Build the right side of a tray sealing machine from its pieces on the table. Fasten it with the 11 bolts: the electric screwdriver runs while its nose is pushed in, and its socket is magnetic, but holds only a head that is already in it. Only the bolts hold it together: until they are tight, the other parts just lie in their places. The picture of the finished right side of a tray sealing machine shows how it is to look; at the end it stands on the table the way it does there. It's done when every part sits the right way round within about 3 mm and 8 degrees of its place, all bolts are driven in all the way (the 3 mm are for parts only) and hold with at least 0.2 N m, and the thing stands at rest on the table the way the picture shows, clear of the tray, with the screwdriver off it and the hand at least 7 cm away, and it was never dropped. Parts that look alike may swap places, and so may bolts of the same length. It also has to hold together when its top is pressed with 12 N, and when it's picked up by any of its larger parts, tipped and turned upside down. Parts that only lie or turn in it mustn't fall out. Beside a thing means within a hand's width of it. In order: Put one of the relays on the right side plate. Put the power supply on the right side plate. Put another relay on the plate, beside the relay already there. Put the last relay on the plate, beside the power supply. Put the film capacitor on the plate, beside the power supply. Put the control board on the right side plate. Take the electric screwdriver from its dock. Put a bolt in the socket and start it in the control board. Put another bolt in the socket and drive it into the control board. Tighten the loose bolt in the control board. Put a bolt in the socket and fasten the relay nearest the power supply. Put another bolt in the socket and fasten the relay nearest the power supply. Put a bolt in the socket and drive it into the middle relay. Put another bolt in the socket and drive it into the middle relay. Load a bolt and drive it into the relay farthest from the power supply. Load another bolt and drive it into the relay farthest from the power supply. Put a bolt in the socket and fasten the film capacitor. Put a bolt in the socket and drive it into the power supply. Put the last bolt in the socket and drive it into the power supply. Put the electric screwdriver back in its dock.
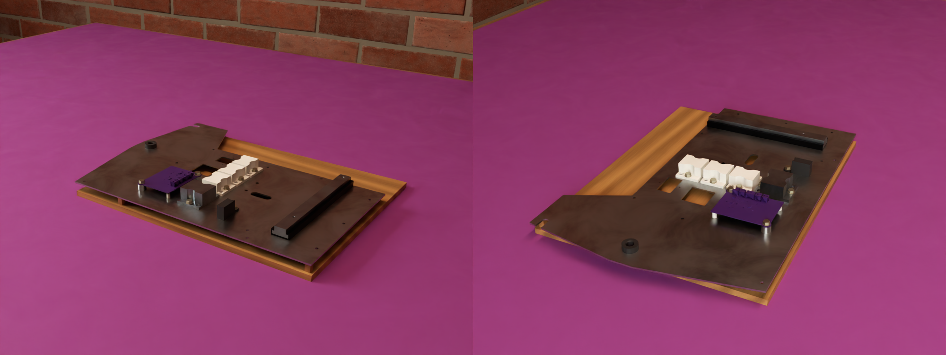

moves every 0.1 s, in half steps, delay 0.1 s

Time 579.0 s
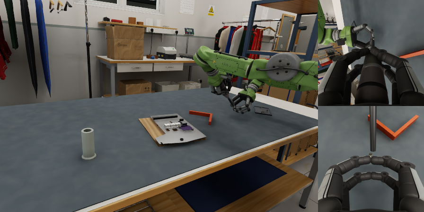C518 R608588517441572464448500585000t520494631i518507630m482506630r482494630e695532481 L583557503561567542443574465000t522505642i518490644m482491643r482517645e605515426

Ri496481486
Ri496481486
Ri496481486
Ri496481486
Ri496481486
Ri496481486
Ri496481486
Ri496481486
Ri496481486
Ri496481486
Ri496481486
Ri496481486
R502496500i496481486
R500496504i496481486
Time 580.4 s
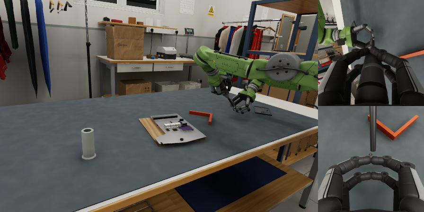C518 R608588517441572464448500585000t519494631i518507630m482506630r482494630e695532481 L583557503561567542443574465000t522505642i518490644m482491643r482517645e605515426

R498494504i496481486
R498490502i496481486
R496490500i496481486
R496492498i496481486
Ri496481486
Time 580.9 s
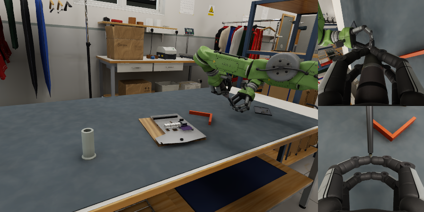C518 R607586518441572464448500585000t519494631i518507630m482506630r482494630e694531482 L583557503561567542443574465000t522505642i518490644m482491643r482517645e605515426

Ri496481486 L502498498
Ri496481486
Ri496481486
Ri496481486
Ri496481487
Ri496481487
Rt500513490i496481487
Ri496482486
Ri496482486
Ri496482486
Ri496482486
R504500498i496482487
R504502498i496482487
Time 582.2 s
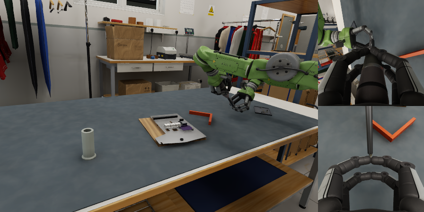C518 R607586518441572464448500585000t519494631i518507630m482506630r482494630e694531482 L583557503561567542443574465000t522505642i518490644m482491643r482517645e604515426

R504502500i496482487
Ri496482487
R502498498i496482487
R500494494i496482487
Ri496482487
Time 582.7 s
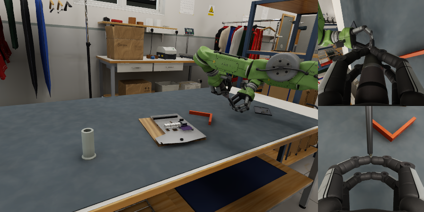C518 R607587518441572464448500586000t519494631i518507630m482506630r482494630e694531482 L583557503561567542443574465000t522505642i518490644m482491643r482517645e604515426

Ri496482487
Ri496482487
Ri496482487
Ri496482487
Ri496482487
Ri496482487
Ri496482487
Ri496482487
Ri496482487
Ri496482487
Ri496482487
R500496496i496482487
